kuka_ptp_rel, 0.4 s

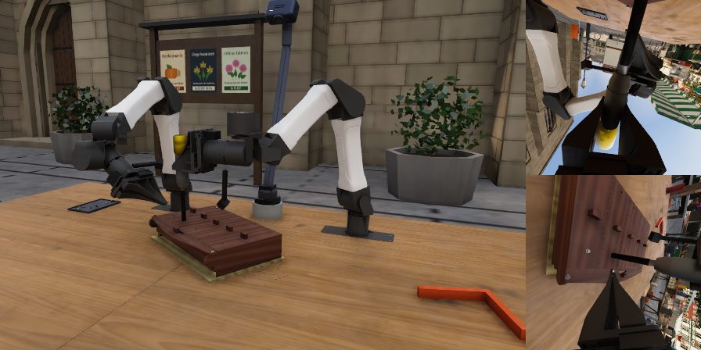R joints 1 10 110 54 39 4, 342 -158 114, 5 78 -62, -4 62 78, 2. L joints 39 11 119 -40 36 1, 336 -105 208, -6 -100 0, 100 -6 -1, 29. Camera 1119 433 368, -91 -37 -19, -38 93 1

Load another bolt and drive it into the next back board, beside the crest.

R: GRIP(0.0)
L: PTP_REL {A1 -0.23, A2 -0.07, A3 -0.20, A4 -0.44, A5 -0.46, A6 0.67}
L: GRIP(24.3)
